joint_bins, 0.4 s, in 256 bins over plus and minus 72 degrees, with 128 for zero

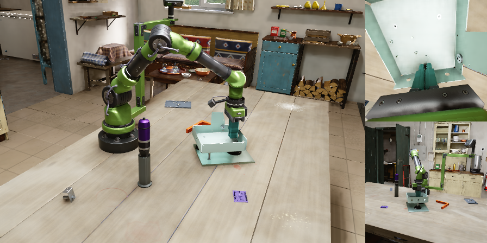R joints 12 37 40 95 -46 65 -14, 441 137 849, 4 2 -100, -56 83 -1, 6. Camera 668 -895 1361, -36 84 -41, 91 41 4

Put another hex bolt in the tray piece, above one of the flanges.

127 130 127 128 127 125 130 0
